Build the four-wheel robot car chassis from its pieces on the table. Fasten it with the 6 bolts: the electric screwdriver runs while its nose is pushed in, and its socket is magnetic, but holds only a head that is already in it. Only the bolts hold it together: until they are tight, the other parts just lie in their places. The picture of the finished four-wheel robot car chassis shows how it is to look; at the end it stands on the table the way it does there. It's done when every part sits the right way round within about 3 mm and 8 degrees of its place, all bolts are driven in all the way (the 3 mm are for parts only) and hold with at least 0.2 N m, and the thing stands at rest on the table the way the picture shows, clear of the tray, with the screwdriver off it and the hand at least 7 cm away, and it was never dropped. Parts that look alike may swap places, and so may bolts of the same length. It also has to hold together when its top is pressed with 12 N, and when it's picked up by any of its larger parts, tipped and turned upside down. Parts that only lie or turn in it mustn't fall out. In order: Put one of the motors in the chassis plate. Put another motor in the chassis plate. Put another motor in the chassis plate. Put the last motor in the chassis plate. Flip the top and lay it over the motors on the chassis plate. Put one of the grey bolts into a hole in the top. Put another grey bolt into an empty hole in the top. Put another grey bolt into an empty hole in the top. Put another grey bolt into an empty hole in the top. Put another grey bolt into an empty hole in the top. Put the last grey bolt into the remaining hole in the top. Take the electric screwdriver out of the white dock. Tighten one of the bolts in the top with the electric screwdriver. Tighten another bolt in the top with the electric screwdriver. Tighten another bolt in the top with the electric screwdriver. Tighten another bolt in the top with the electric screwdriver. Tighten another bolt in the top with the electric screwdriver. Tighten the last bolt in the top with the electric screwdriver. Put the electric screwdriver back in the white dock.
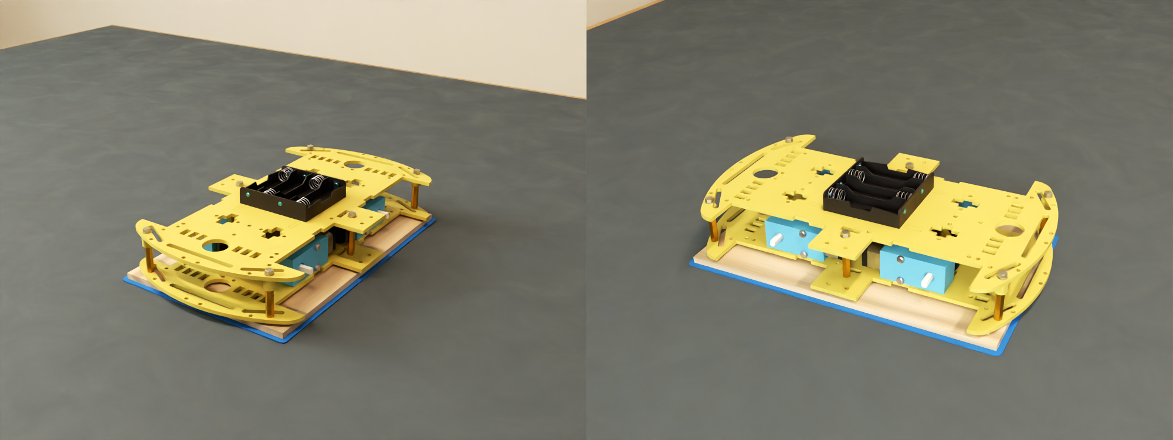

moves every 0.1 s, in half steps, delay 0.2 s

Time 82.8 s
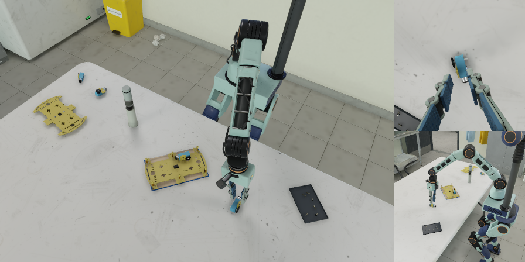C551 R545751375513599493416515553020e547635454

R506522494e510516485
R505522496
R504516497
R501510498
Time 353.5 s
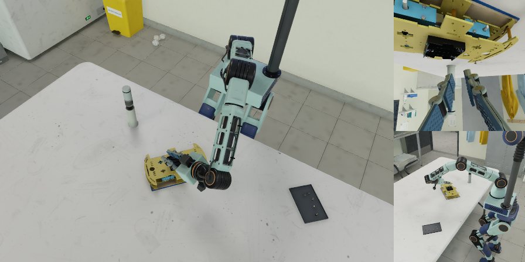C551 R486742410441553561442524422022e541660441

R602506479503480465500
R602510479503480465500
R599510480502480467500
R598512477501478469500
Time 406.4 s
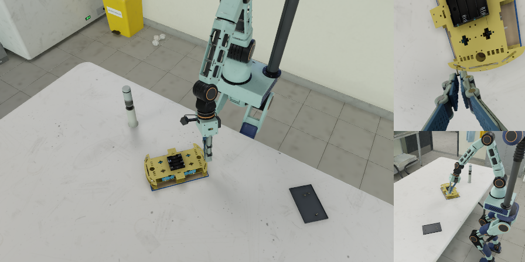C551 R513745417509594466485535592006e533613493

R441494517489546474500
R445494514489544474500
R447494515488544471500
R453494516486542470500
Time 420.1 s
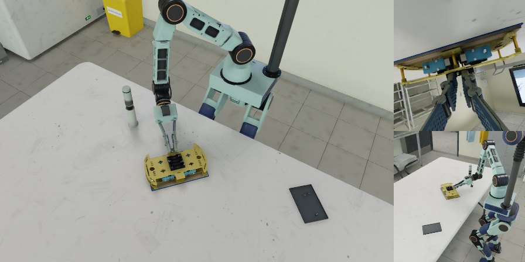C551 R481753431523535409597499524012e481642507

R497472505504500502500
R495468504511498506500
R503470499519494512500
R512478490527490517500
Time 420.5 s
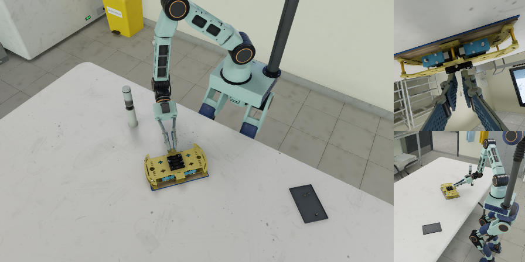C551 R481748432522537410597499524012e487635508

R525486479536486521500
R541492470541482526500
R559498466541480526500
R573502464539480525500
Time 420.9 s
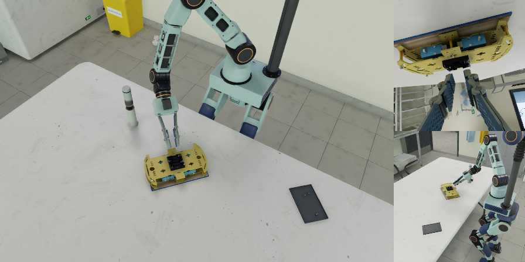C551 R484744429523559423594506533022e505621502

R582504464535480523500
R588506465531482519500
R593508470527482517500
R597508474524482515500
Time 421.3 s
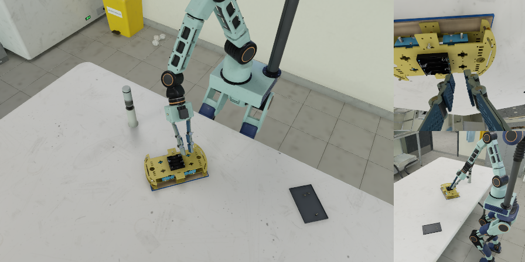C551 R501744422520582446586511549022e523614496

R598508482519484510500
R601508485518486509500
R600508487516488508500
R600510487515486506500
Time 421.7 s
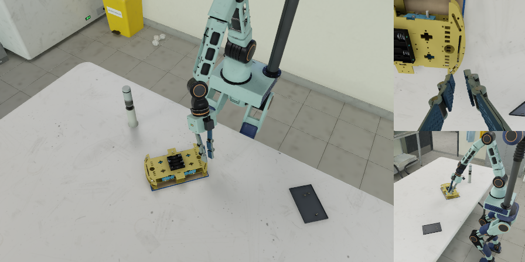C551 R522746416517592464578510562022e536613490

R601510483513486505500
R598508477512486507500
R598508473511486506500
R596510469510488503500
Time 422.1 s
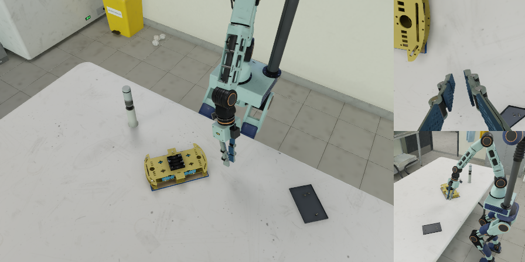C551 R544748413515596476570507571022e548614484

R596510469510488503500
R595508471507488504500
R595506471505488503500
R595506471505490503500
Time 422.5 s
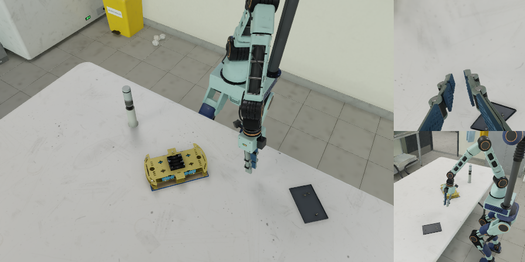C551 R565750406513598485563503578022e560618477

R595508471505490503500
R596508469504488500500
R596508467504490500500
R596508467502490501500
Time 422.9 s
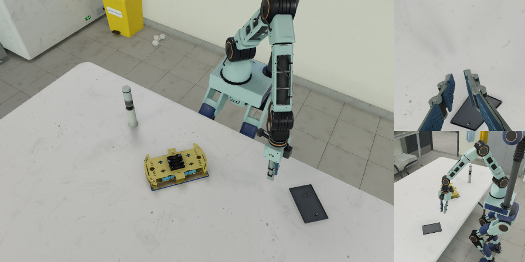C551 R586751400512599491556501583022e571625470

R596510467502490501500
R589510468502492501500
R578512473500492500500
R563512479501494498500
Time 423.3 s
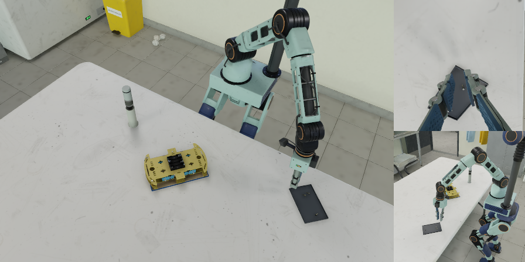C551 R607753392511599494550499587022e582634464

R541510487501496498500
R523510492
R511508497
hold
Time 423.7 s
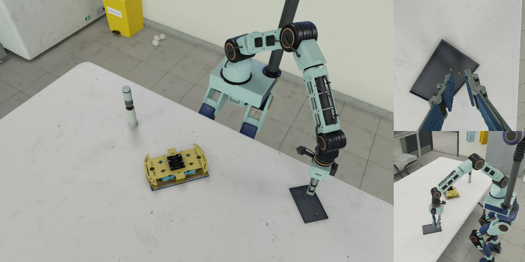C551 R619756388511599496546498589022e587640461

hold
hold
hold
hold
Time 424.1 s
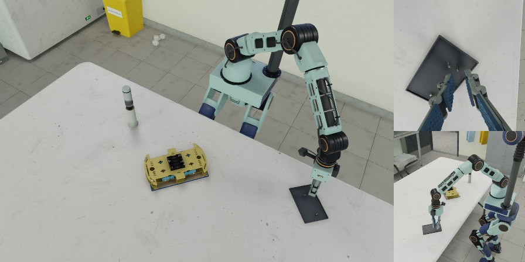C551 R619756388511599496546499589022e587640461

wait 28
R501502498500502500489
R499508497498506499500
R501516498498512499500
R500522500499516497500
R500524500499516497500
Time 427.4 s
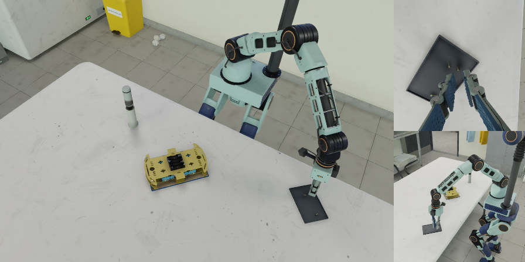C551 R619758388512599494549499587011e587641461

R498520499498510499500
R500514500500504500500
R500508500500502500500
R500504500
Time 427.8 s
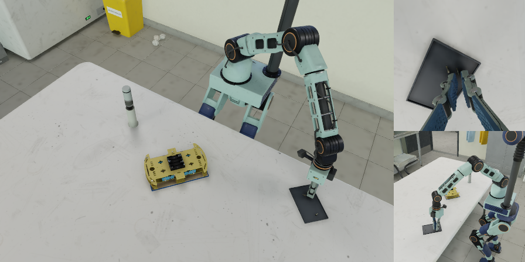C551 R620762388512599493557499582011e588642460

R500504500
hold
R500504500500500500495
R500504500500500500495
R500504500500500500495
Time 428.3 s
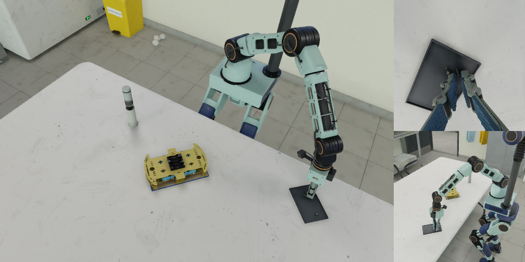C551 R619763388512599493557499582011e588642460

R500498500
hold
R500504500
hold
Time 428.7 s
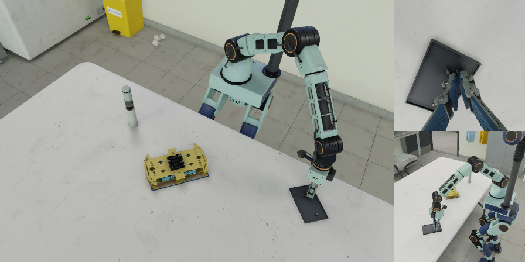C551 R620763388512599493557499582006e588642460

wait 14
R500500500
R500494500
R498482499
R498472499500498500500
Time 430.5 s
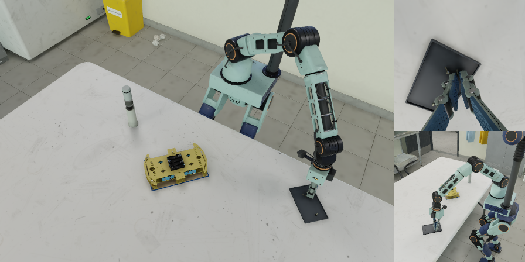C551 R620762388512599493557499582006e588642460

R490468502501492503500
R478470502501484507500
R462474503502472513500
R450484505502462517500
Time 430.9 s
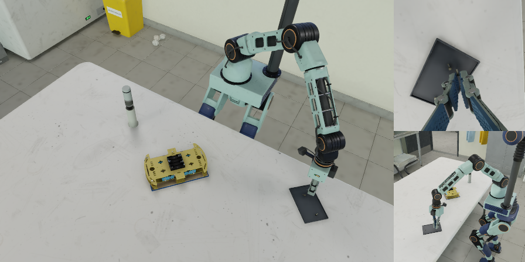C551 R617756388510599493552500585006e587639462

R440492507504454518500
R435494508506448519500
R433496507508448520500
R435498507508450520500
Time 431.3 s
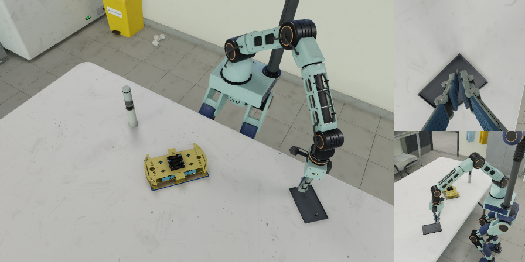C551 R604753389499600498520503598006e584637462

R433498507510448519500
R431498507513448518500
R433498507516448517500
R435498508517450518500
